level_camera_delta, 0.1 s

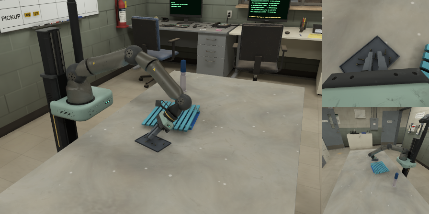R -59 697 1174, -69 71 -12, -18 -1 98, 11. Base. Camera 725, -1 42 91, 100 2 0

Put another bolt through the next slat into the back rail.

R500507500 B500500500
